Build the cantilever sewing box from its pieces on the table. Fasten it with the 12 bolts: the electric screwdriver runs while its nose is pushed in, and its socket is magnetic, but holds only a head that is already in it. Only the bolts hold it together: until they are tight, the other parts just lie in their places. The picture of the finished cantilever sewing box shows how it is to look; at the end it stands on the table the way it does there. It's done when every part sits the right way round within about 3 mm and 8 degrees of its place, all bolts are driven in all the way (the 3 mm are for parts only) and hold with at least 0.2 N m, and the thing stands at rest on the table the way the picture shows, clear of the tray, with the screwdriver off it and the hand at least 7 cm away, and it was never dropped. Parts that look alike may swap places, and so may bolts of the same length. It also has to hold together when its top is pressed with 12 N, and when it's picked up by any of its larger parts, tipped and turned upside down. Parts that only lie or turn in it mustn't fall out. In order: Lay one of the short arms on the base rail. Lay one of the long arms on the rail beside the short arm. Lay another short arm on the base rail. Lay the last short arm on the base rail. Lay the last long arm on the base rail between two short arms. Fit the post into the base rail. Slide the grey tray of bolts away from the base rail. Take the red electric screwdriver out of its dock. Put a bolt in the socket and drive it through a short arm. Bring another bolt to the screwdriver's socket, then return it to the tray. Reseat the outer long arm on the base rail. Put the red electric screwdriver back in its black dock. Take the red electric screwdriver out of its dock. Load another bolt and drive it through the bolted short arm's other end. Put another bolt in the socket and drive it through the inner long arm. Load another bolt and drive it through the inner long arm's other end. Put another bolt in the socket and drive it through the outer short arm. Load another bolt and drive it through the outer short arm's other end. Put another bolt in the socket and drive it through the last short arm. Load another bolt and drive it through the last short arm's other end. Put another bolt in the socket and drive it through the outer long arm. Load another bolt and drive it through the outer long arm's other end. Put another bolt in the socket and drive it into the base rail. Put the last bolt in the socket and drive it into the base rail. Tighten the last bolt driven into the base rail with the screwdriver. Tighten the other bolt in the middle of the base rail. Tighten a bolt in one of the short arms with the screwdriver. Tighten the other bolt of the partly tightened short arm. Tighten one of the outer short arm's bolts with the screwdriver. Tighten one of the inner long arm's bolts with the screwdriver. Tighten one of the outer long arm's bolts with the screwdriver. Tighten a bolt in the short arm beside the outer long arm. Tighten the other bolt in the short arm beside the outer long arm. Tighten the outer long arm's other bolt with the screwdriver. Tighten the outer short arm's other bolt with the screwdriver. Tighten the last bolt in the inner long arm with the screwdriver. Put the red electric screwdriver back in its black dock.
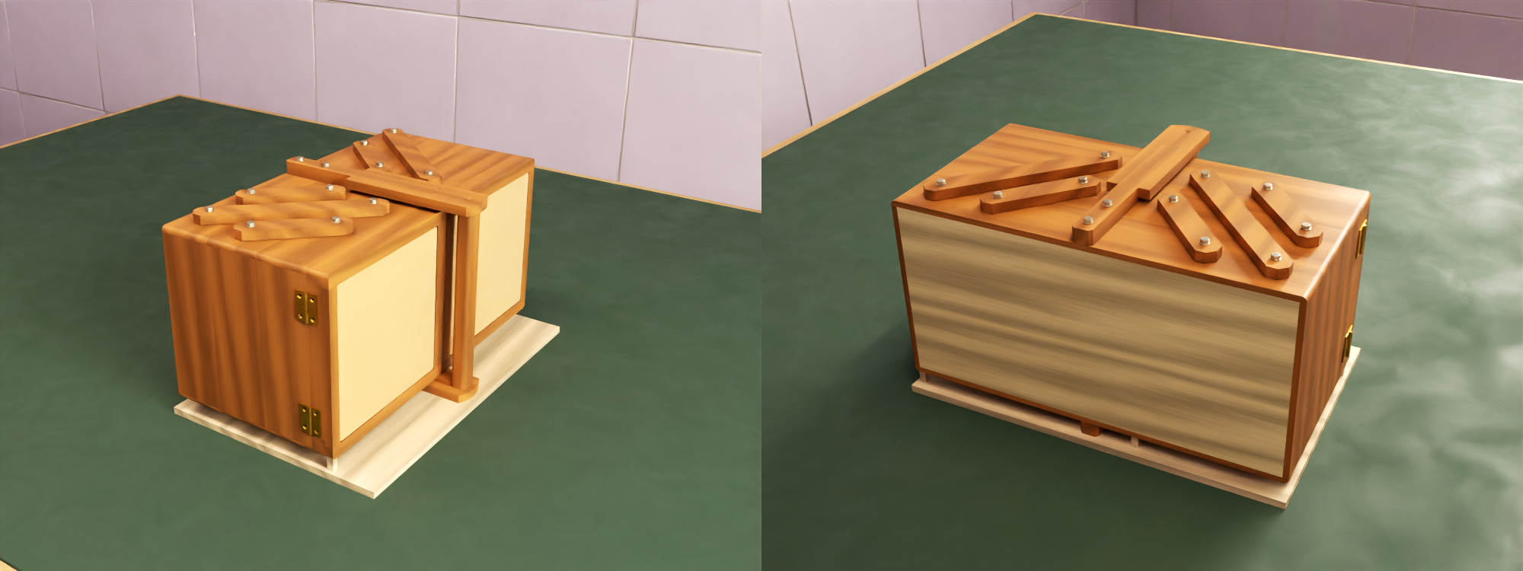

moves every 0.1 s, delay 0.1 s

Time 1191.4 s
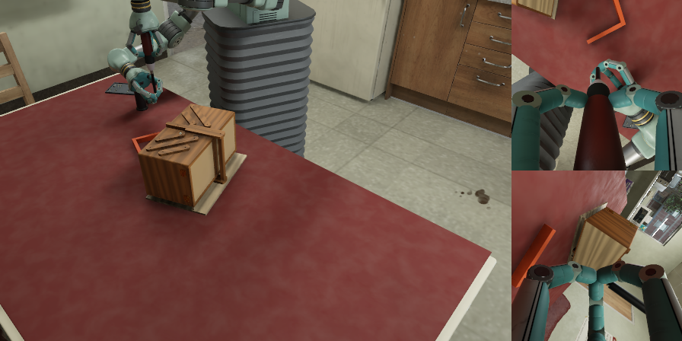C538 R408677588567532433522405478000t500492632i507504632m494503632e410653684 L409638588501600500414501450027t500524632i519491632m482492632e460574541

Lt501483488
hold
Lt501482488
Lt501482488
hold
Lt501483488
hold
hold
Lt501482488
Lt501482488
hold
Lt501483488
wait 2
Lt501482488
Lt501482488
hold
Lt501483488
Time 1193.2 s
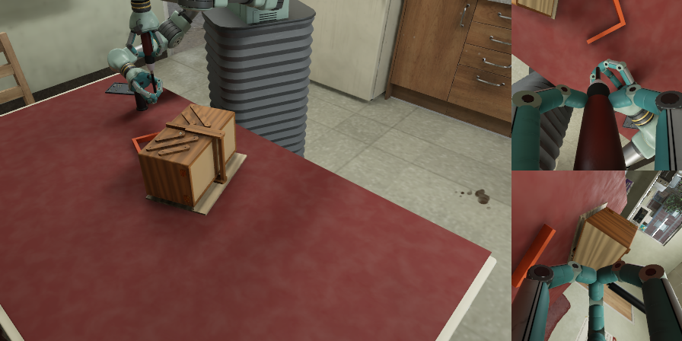C538 R408677588567532433522405478000t500492632i507504632m494503632e410653684 L409638588501600500414500450027t500524632i519491632m482492632e460574541

hold
hold
Lt501482488
Lt501482488m512508491
hold
Lt501483488
Lt501483489
hold
hold
hold
Rm502499499
hold
Lt501483488
Lt501483488
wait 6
L501499502
hold
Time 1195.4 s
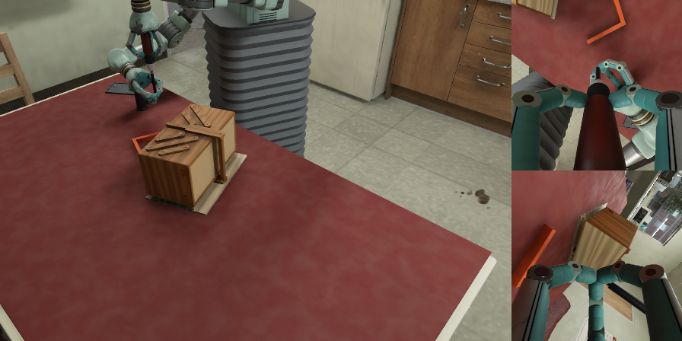C538 R408677588567532433522405478000t500492632i507504632m493503632e410653684 L409638588501600500414500450027t500524632i519491632m482492632e460574541

hold
Rm503499499
Ri496498498m505498497 L501498502
hold
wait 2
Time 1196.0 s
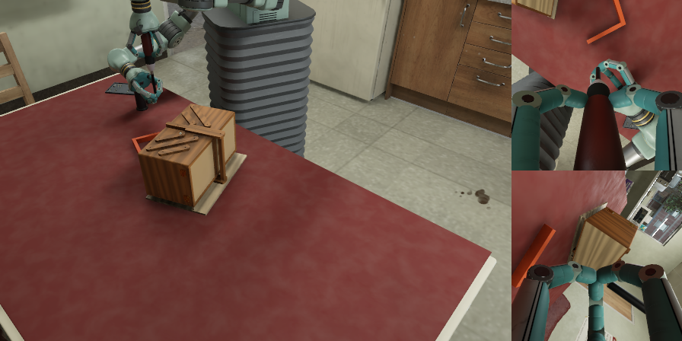C538 R408677588567532433522405478000t500492632i507503632m493503632e410653684 L409638588501600500414500450027t500524632i519491632m482492632e460574541

Li479515480
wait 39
Lm512507491
hold
hold
Lt501482488
Lt501482488
hold
hold
Lt501483488i480516480
Lt501483488
hold
hold
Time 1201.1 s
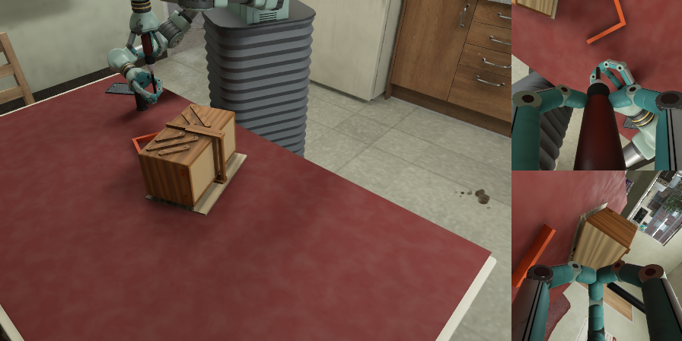C538 R408677588567532433522405478000t500492632i507503632m493503632e410653684 L409638588501600500414500450027t500524632i519491632m482492632e460574541

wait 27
Rt500501499i498500499m502500499
R501498502t500498500i501502500m499502500
Rt500497500i503502500m497503500
Ri503503500
Lt501482488m513507492
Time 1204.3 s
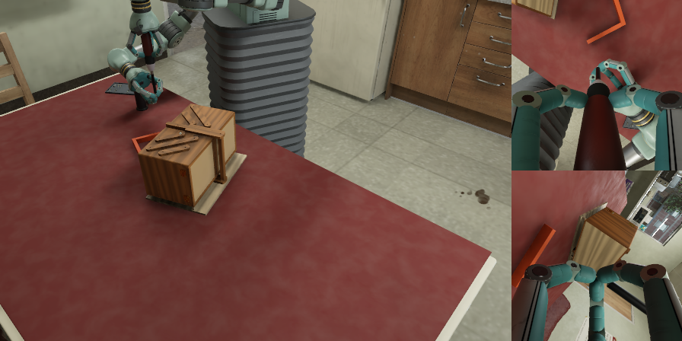C538 R408677588567532433523405478004t500489632i509505632m492505632e410653684 L409638588501600500414500450027t500524632i519491632m482492632e460574541

Rt500498501m498501501
Rt500499500 L501495501
L501491501t501482488
L501485501
L501481501
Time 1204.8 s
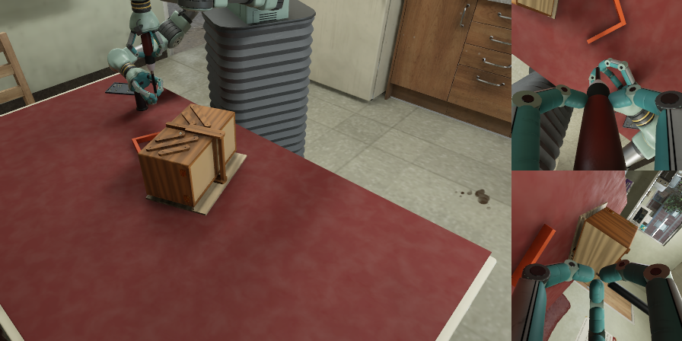C538 R408677588567532433522405478008t500488633i511506632m490506633e410653685 L409637588501600500414501450027t500524632i519491632m482492632e460573541

L501480502
L501482503
L501487503
hold
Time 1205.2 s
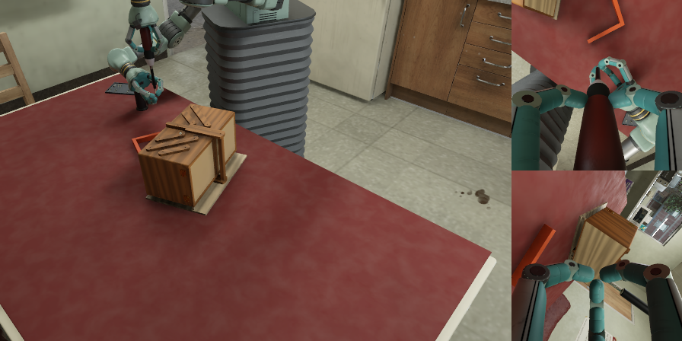C538 R408677588567532433522405478008t500488632i511506632m490506633e410653685 L409633588501600500414501450027t500524632i519491632m482492632e461571541

hold
hold
hold
hold
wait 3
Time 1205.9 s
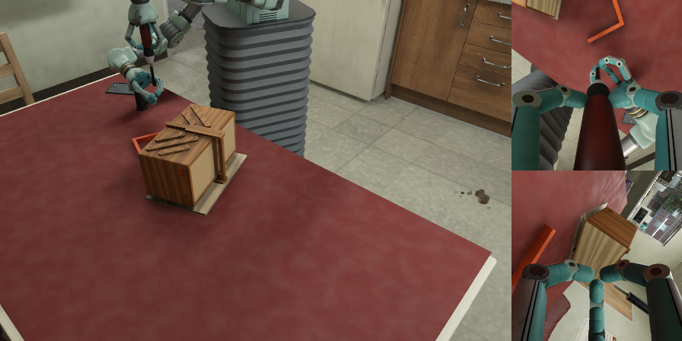C538 R408677588567532433522405478008t500488632i511506632m490506633e410653685 L409631589501600500414501450027t500524632i519491632m482492632e461570542

hold
hold
hold
hold
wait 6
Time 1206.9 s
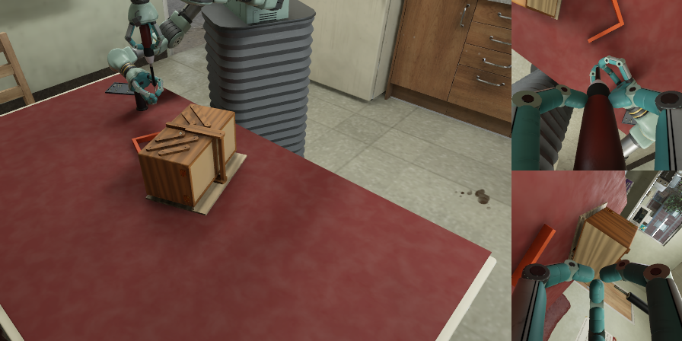C538 R408677588567532433522405478008t500488632i511506632m490506633e410653685 L409631589501600500414501450027t500524632i519491632m482492632e461570542

hold
hold
hold
hold
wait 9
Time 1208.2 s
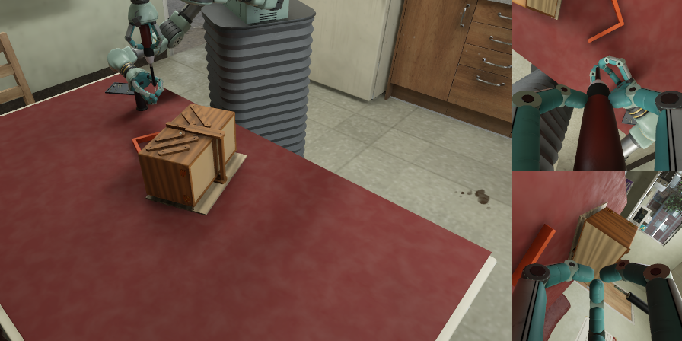C538 R408677588567532433522405478008t500488632i511506632m490506633e410653685 L409631589501600500414501450027t500524632i519491632m482492632e461570542

hold
hold
hold
hold
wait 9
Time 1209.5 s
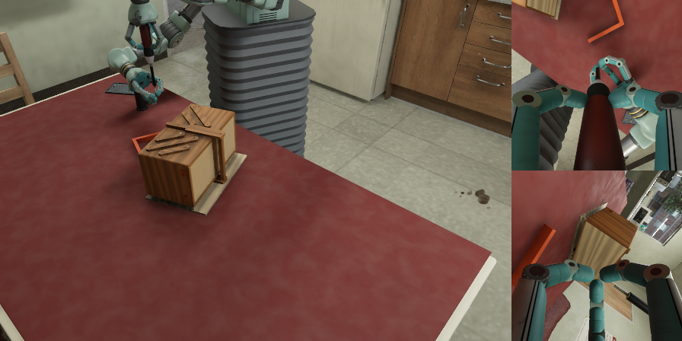C538 R408677588567532433522405478008t500488632i511506632m490506633e410653685 L409631589501600500414501450027t500524632i519491632m482492632e461570542

hold
hold
hold
hold
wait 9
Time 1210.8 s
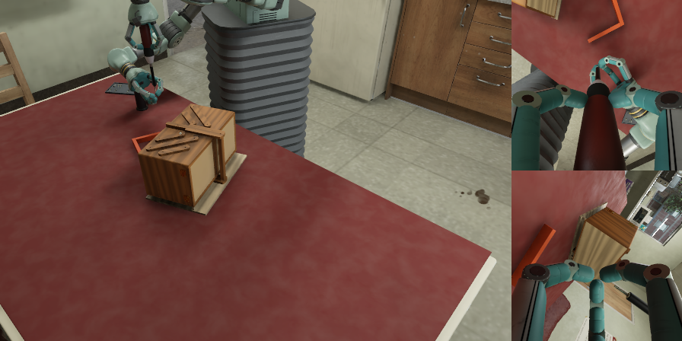C538 R408677588567532433522405478008t500488632i511506632m490506633e410653685 L409631589501600500414501450027t500524632i519491632m482492632e461570542

hold
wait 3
R501498502 L501497501m513507491
R498498506500500501500 L501494498i480515480
R493499511499499503500 L501489493499500501500
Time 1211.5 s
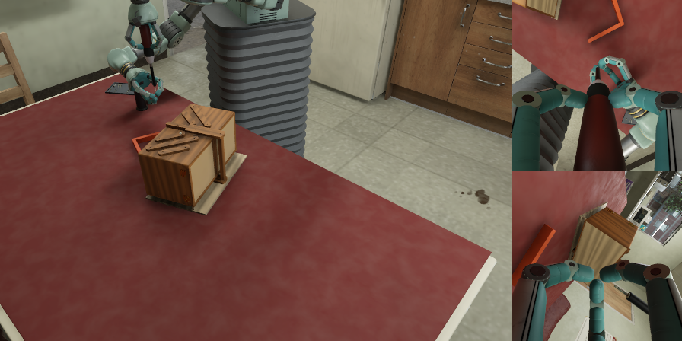C538 R408677588567532433522405478008t500488632i511506632m490506633e410653685 L409631589501600500414501450027t500524632i519491632m482492632e461570542

R489497517498496508500 L502486478t501483488
R487496522496493513500 L503484462498500501500t501483488
R487494525495490518500 L504485447498500501500t501483488
R488494526495489521500 L505486439498500502500t501483488
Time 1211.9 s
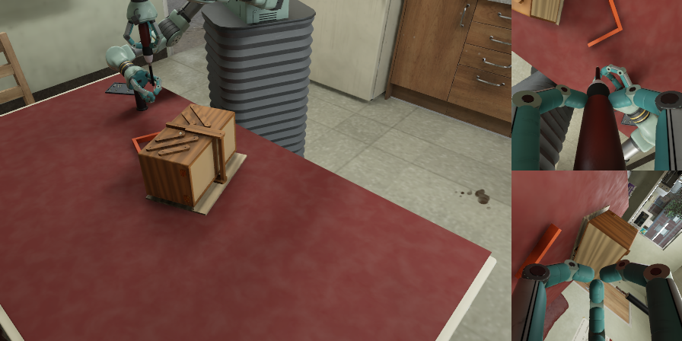C538 R406677591567535434529406480008t500488632i511506632m490506633e408652687 L409629584500600499414500450027t500524632i519491632m482491632e464569540

R488493527494488523500 L507487436t501483488
R488495527494487523500 L509488435t501483488i479515480
R488497527494487523500 L511488435t501483488
R487499527495486522500 L513488436498499500500t501483488
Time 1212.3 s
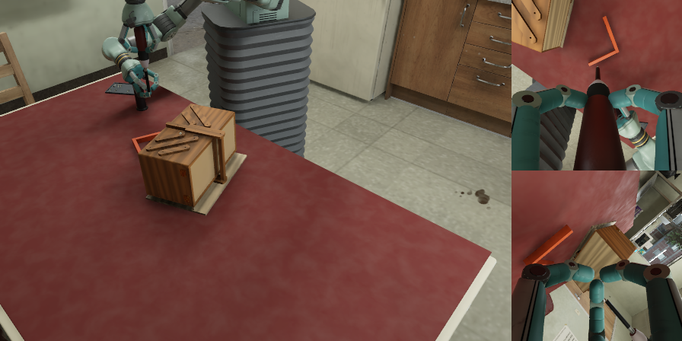C538 R402676599565546440551414489008t500488632i511507632m490506633e403648693 L410625565499600498414498450027t500524632i519491632m482491632e474567535

R487500527495486522500 L515488436t501483488
R487501527495485522500 L516487437t501483488
R486501527495485522500 L518487437t501483488
R485500528495484521500t500499500i501500500m499501500 L521486437t501483488
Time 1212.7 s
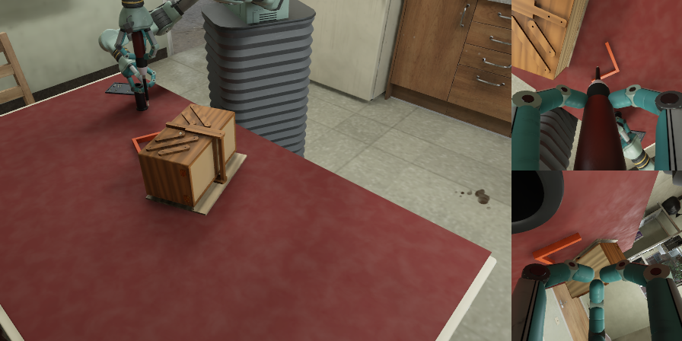C538 R398677607561558447570428502008t500488632i511507632m490506633e398644699 L413623545499600497414497449027t500524632i519491632m482491632e483567531

R485501528496484521500 L523486437500500500500t501483488
R485501529496483521500 L525487438t501483488
R485501529496483521500 L526489439501499499500t501483488
R484501529496483520500 L526492441t501483488
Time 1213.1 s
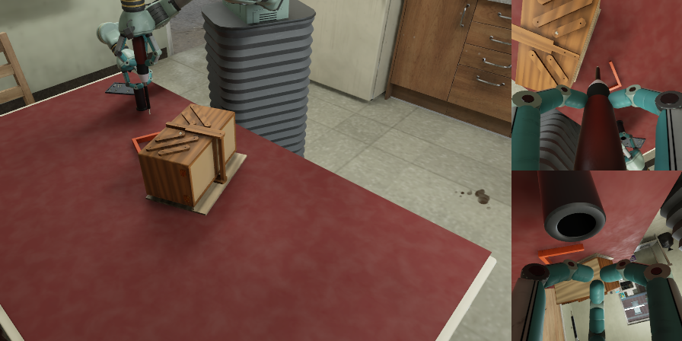C538 R393678615556569453582446517010t500487633i511506632m489507633e394639704 L419619526499600497414498449027t500524632i519491632m482491632e491567529

R483501529497482520500 L525500448501499499500t501483488
R483501528497482519500 L522508456t501483488
R483501529497481519500 L516514470t501483488
R483501529498481519500e493487515 L510515483t501483488
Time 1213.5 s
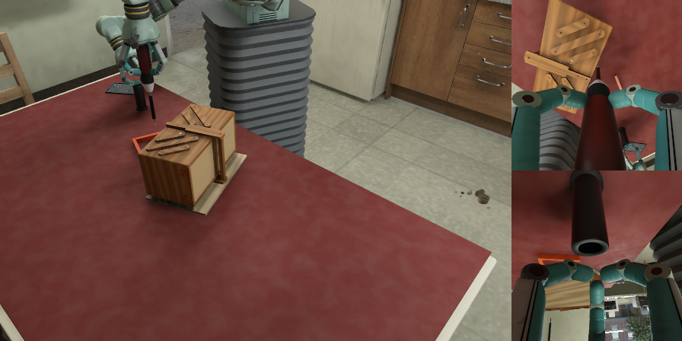C538 R388679623548578461587464534010t500487633i512507632m489507633e391634710 L426619509499600499414499448027t500524632i519491632m482491632e495567527

R483502530498481519500 L505510494500500500500t501483488e497504500
R484504530499481519500 L502504500t501483488
R483505530499480518500 Lt501483488m513508491
R483506530499480518500t500499500m499500500 Lt501483488
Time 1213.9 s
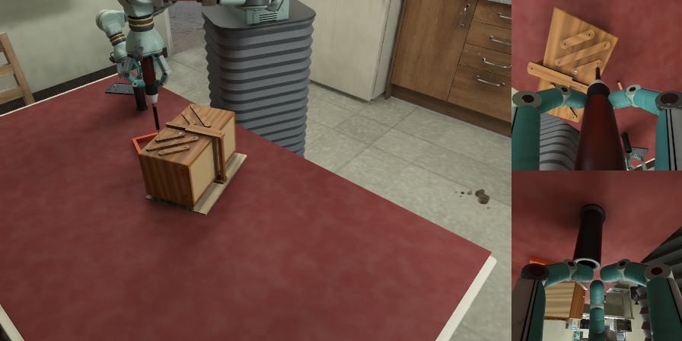C538 R382680632539586467584482552010t500487633i512507632m489507633e389631716 L428624504500600499414499448027t500524632i519491632m482491632e496570527

R484508530500479517500 Lt501483488
R483509530500479517500 Lt501483488
R484509529500479517500 Lt501483488
R483509530501479517500 Lt501483488
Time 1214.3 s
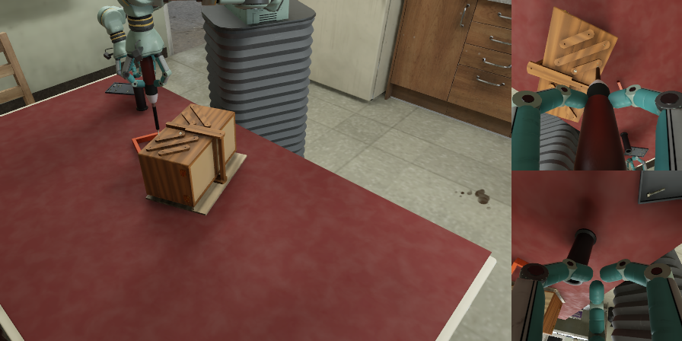C538 R377682641529592474573496568011t500486633i512507632m488507633e388627721 L428624504500600499414499448027t500524632i518491632m482491632e496569527

R484509530501479516500 Lt501483488
R483509531502478516500 Lt501483488
R483509531502478515500 Lt501483488
R482509531503478515500 Lt501483488
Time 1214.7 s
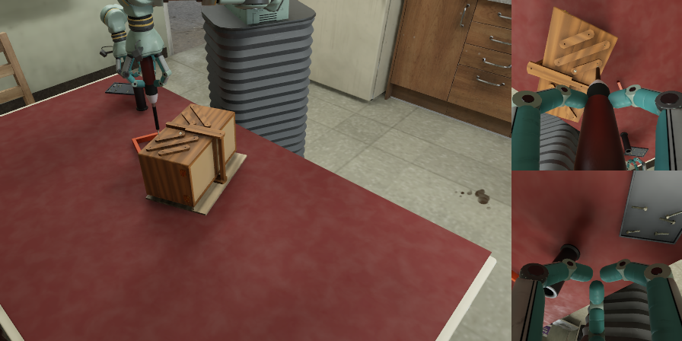C538 R372686649517597481556506583012t500486633i512507632m488507633e387624727 L428624504500600499414499448027t500524632i518491632m482491632e496569527

R481509531503478515500 Lt501483488
R482509530504478515500 Lt501483488
R484508527503481513500 Lt501483488
R487506522503484511500 Lt501483488
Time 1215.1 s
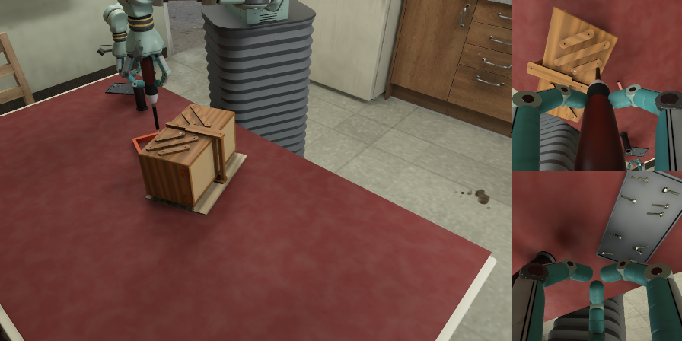C538 R365689660504599488532510594012t500486633i512507632m488507633e387620733 L428624504500600499414499448027t500524632i518491632m482491632e496569527

R491504515502489507500 Lt501483488
R496502509 Lt501483488
R499500504500497502500 Lt501483488
Lt501483488
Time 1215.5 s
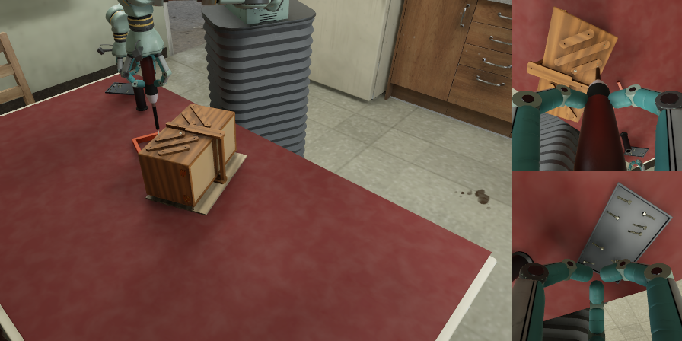C538 R362691664499599490520510598012t500486633i512507632m488507633e388620735 L428624504500600499414499448027t500524632i518491632m482491632e496569527

Lt501483488
Lt501483488
Lt501483488
Lt501483488
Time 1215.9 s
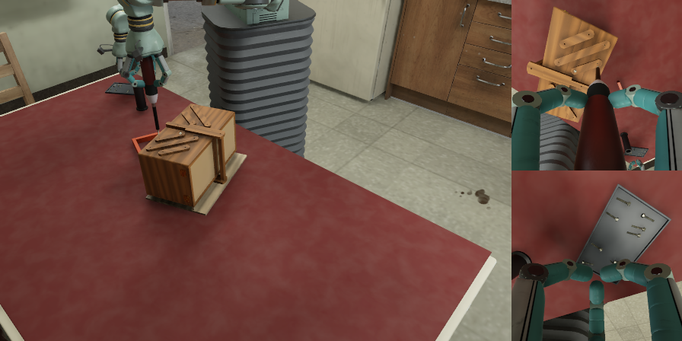C538 R362691664498599490519511598012t500486633i512507632m488507633e388620736 L428624504500600499414499448027t500524632i518491632m482491632e496569527

Lt501483488
Lt501483488
Lt501483488
Lt501483488
Lt501483488
Lt501483488
Lt501483488
Lt501483488
Lt501483488
Lt501483488
Lt501483488
Lt501483488
Lt501483488
Lt501483488
Lt501483488
Lt501483488
Lt501483488
Lt501483488
L501498500t501483488
L501499498t501483488
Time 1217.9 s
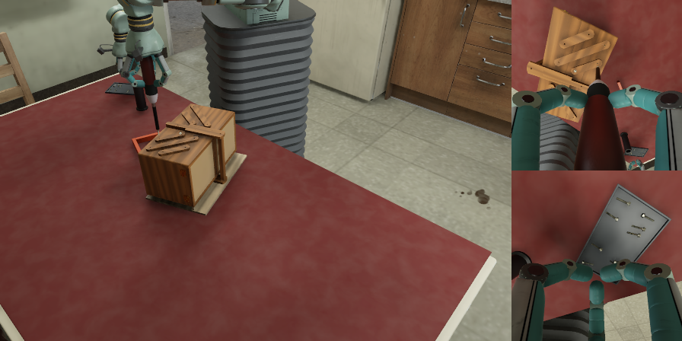C538 R362691664498599490519511598012t500486633i512507632m488507633e388620736 L428624504500600499414499448027t500524632i518491632m482491632e496569527

L502501497t501483488
L502501497t501483488
L502501498
L501501500
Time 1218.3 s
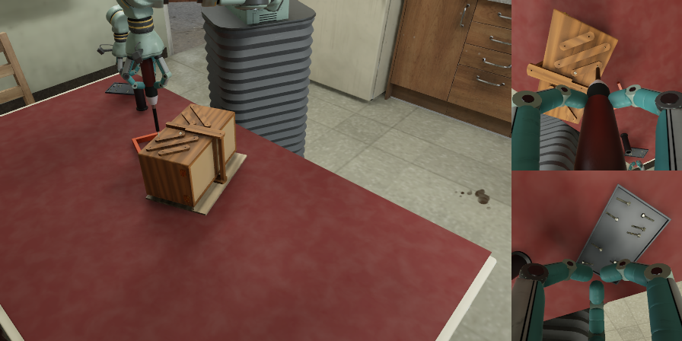C538 R362691664498599490519511598012t500486633i512507632m488507633e388620736 L428625503500600499414499448027t500524632i518491632m482491632e496570527

hold
L500500502
L501500502
L501500502
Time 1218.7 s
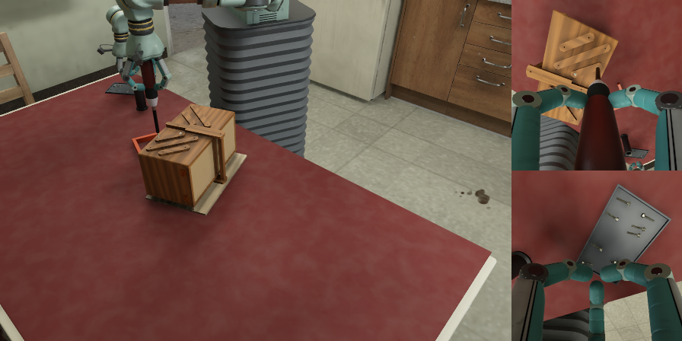C538 R362691664498599490519511598012t500486633i512507632m488507633e388620736 L428625502500600499414499448027t500524632i518491632m482491632e496570527

L501500502
L501500501
L501500501
hold
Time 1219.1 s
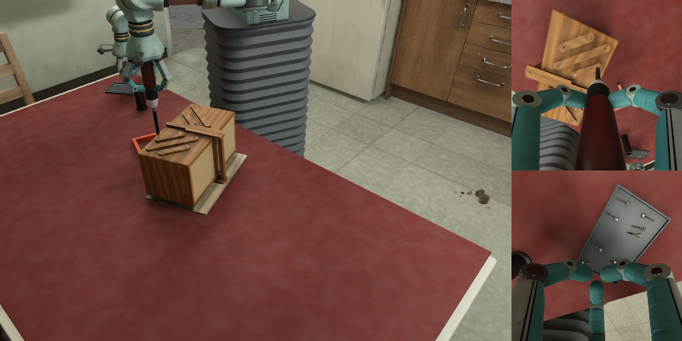C538 R362691664498599490519511598012t500486633i512507632m488507633e388620736 L428626502500600499414499448027t500524632i518491632m482491632e496571527

L501499502
L501499502
L501500503
L501500503
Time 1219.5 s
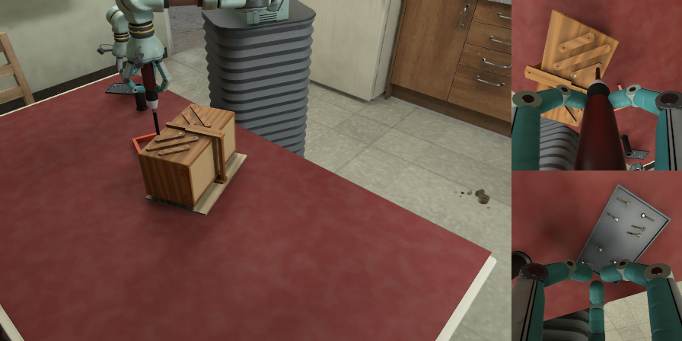C538 R362691664498599490519511598012t500486633i512507632m488507633e388620736 L428627502500600499414499448027t500524632i518491632m482491632e496571526

L501500503
hold
L500499502
L500499502
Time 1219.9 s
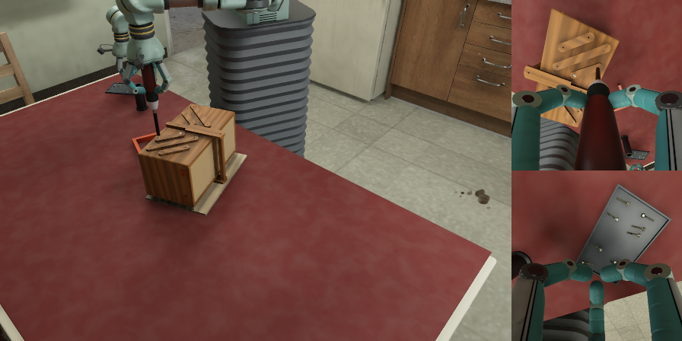C538 R362691664498599490519511598012t500486633i512507632m488507633e388620736 L428628502500600499414499448027t500524632i518491632m482491632e496571526

L500500502
L501500502
hold
hold
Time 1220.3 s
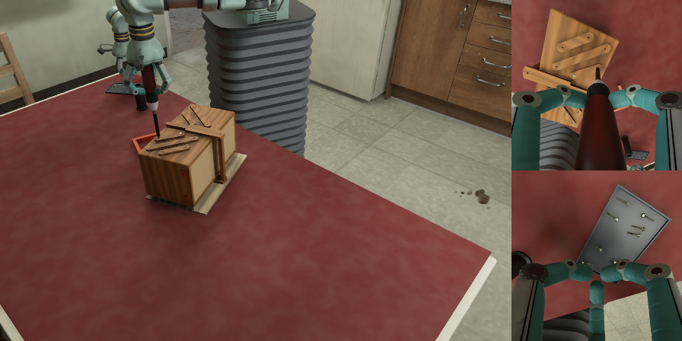C538 R362691664498599490519511598012t500486633i512507632m488507633e388620736 L428628503500600499414499448027t500524632i518491632m482491632e496572526

hold
L501498502
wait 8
L500498500
L501498499
L502498499
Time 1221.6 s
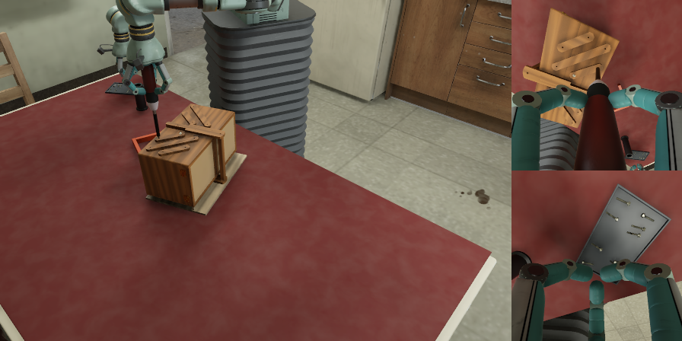C538 R362691664498599490519511598012t500486633i512507632m488507633e388620736 L428628503500600499414499448027t500524632i518491632m482491632e496572526

L503499500
L504499501
L503499503t501483489
Lt501483489
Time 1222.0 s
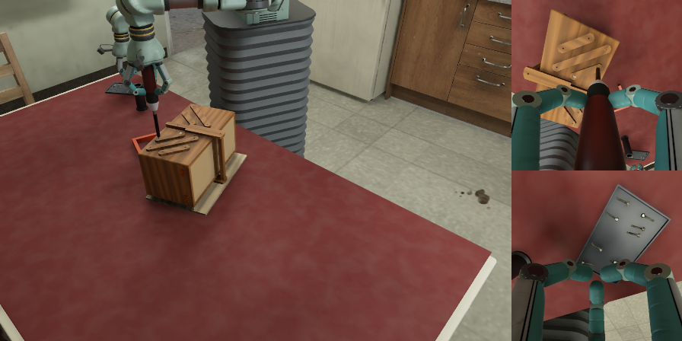C538 R362691664498599490519511598012t500486633i512507632m488507633e388620736 L428628502500600499414499448027t500524632i518491632m482491632e496572526

L501498504t501483489
L500498503t501483489
L499498503t501483489
L499498502t501483489
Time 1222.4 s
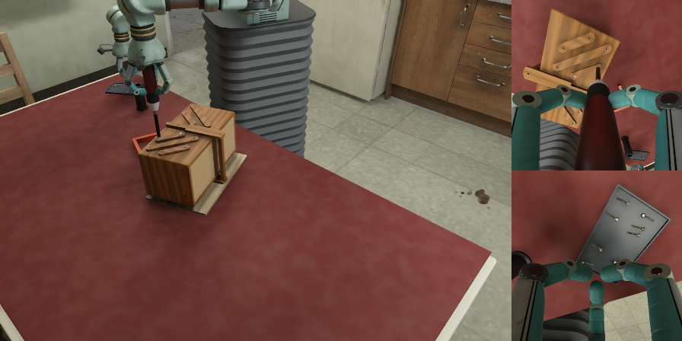C538 R362691664498599490519511598012t500486633i512507632m488507633e388620736 L429629502499600499414499448027t500524632i518491632m482492632e497572526

L499498501t501483489i479515481
L500498500t501483489
L501498500t501483489
L502498500
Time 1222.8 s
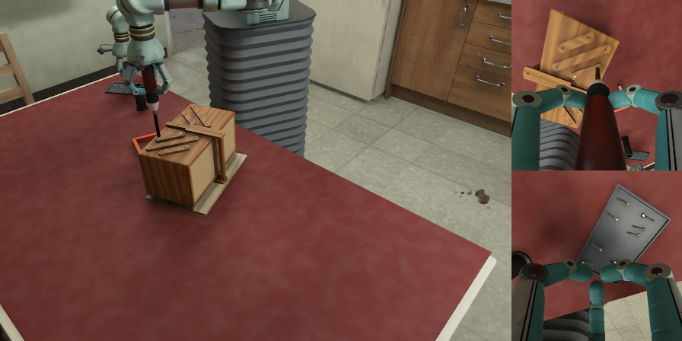C538 R362691664498599490519511598012t500486633i512507632m488507633e388620736 L428629502500600499414499448027t500524632i518491632m482491632e496572526

L502498501
L502498502
hold
L501498503t501483489
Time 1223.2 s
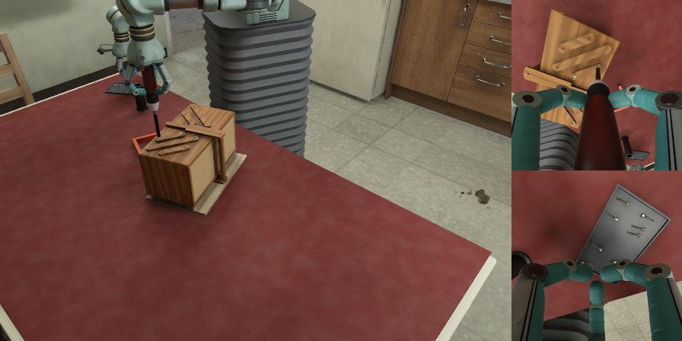C538 R362691664498599490519511598012t500486633i512507632m488507633e388620736 L428629502500600499414499448027t500524632i518491632m482492632e496572526

Lt501483489
L500499502t501483489
Lt501483489
Lt501483489
Lt501483489
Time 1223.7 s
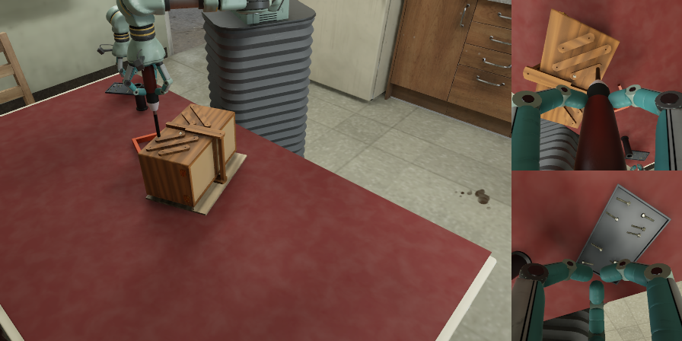C538 R362691664498599490519511598012t500486633i512507632m488507633e388620736 L428629502500600499414499448027t500524632i518491632m482491632e496572526

Lt501483489
Lt501483489
Lt501483489
Lt501483489
Lt501483489
Lt501483489
Lt501483489
Lt501483489
Lt501483489
Lt501483489
Lt501483489
Lt501483489
Lt501483489m513508490
Lt501483489
Lt501483489
Lt501483489
Lt501483489
Lt501483489
Lt501483489
Lt501483489
Lt501483489
Lt501483489
Lt501483489
Lt501483489
Lt501483489
Lt501483489
Lt501483489
Lt501483489
Lt501483489
Lt501483489
Lt501483489
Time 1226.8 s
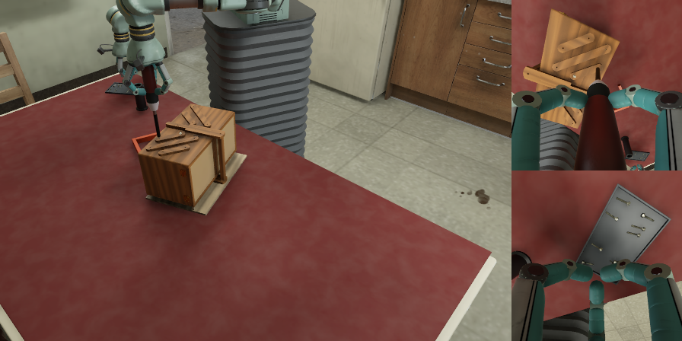C538 R362691664498599490519511598012t500486633i512507632m488507633e388620736 L428629502500600499414499448027t500524632i518491632m482491632e496572526

Lt501483489
Lt501483489
Lt501483489
Lt501483489
Lt501483489
Lt501483489
Lt501483489
Lt501483489
Lt501483489
Lt501483489
Lt501483489
Lt501483489
Lt501483489
Lt501483489
Lt501483489
Lt501483489
Lt501483489
Lt501483489
Lt501483489
Lt501483489
Lt501483489
Lt501483489
Lt501483489
Lt501483489
Lt501483489
Lt501483489
Lt501483489
Lt501483489
Lt501483489
hold
Li480515481m514508490
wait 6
R500500500
R498508497
R496518493500501500500
R493530488 L501501501
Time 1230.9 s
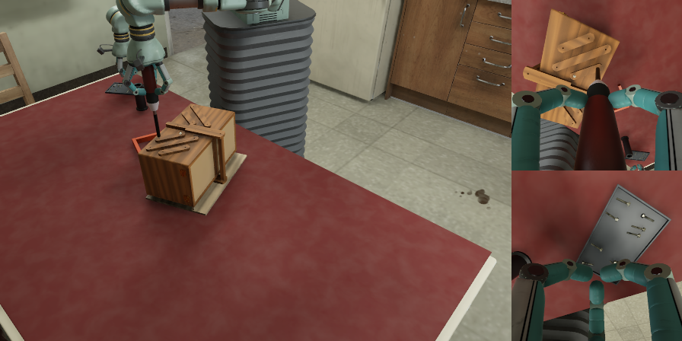C538 R362691664498599490519511598012t500486633i512507632m488507633e388620735 L428629502500600499414499448027t500524632i518491632m482491632e496572526

R491537485 L501502501
R492537487500501501500 L501503501
R495531491 L501503501
R498524496500501501500 L501503502i480514482
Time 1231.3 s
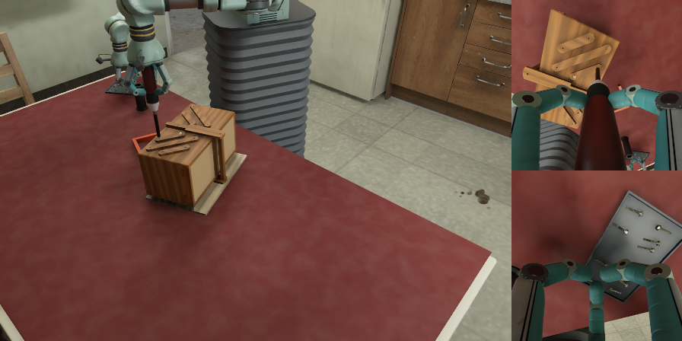C538 R359702660498599490520510597012t500486633i512507632m488507633e389627728 L428629502500600499414499448027t500524632i518491632m482491632e496572526

R500518499
R502514500
R501510500
R501506500 L501502501
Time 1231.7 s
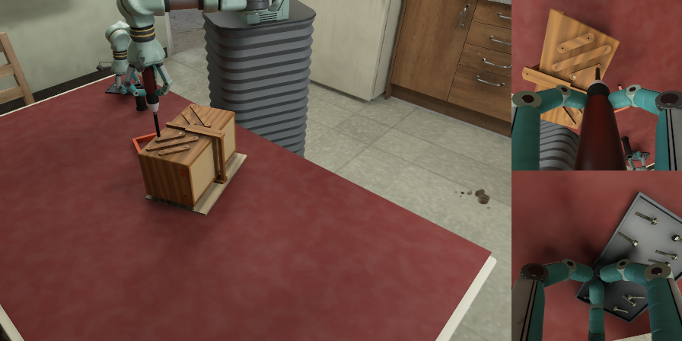C538 R359708659497599490520510597012t500486633i512507632m488507633e389629726 L428629502500600499414499448027t500524632i518491632m482491632e496572526

Rt500500501
Rt500499502
Rt500501502i498499500m502499500
R501504502t500499501i498499499m502499499
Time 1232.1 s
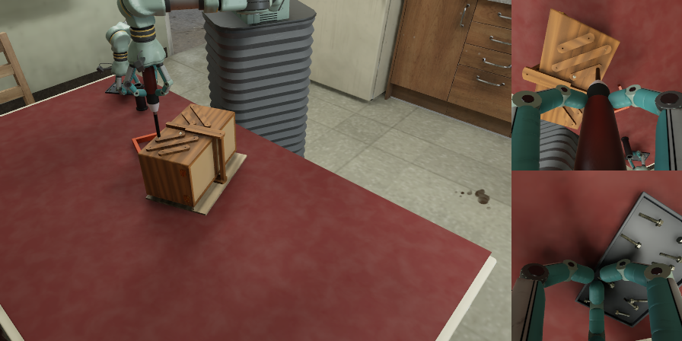C538 R359709658497599490520511597010t500488630i512507632m488507632e390630726 L428629502499600499414499448027t500524632i518491632m482491632e496573526

Rt500501500i495497497m505497497
R501504503t500503499i493496495m507496495
hold
Rt500501501i497498498m503498498
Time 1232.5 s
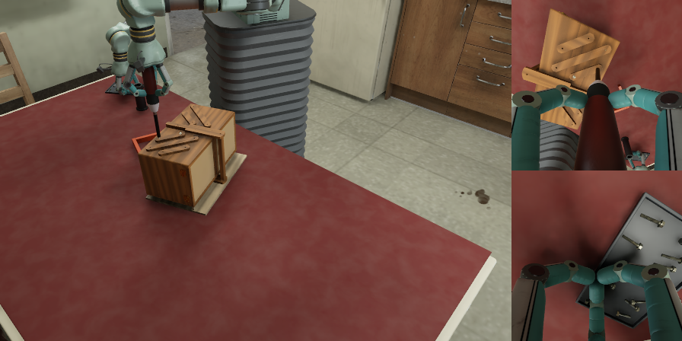C538 R359709658497599490520511597003t500489629i507504630m492504630e390630725 L428630502499600499414499448027t500524632i518491632m482491632e496573526

R501499503t500499503i499500500m501500500
R501500503
hold
R501504503i498499500m502499500
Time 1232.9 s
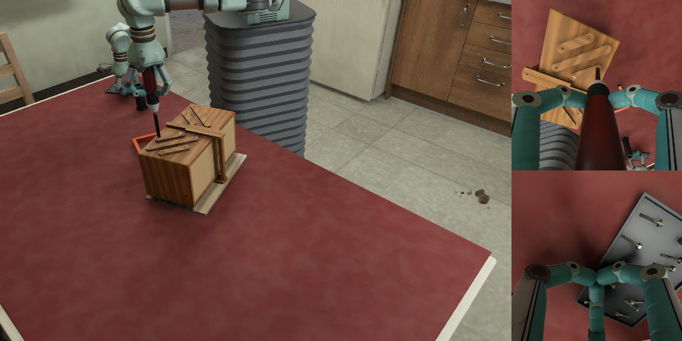C538 R359709658497599490520511597001t500491629i507504630m493504630e390630726 L428630502500600499414499448027t500524632i518491632m482491632e496573526

R500499501500500500500 L501498501
Rt500500502i498499499m502499499
hold
L500499502i480515481
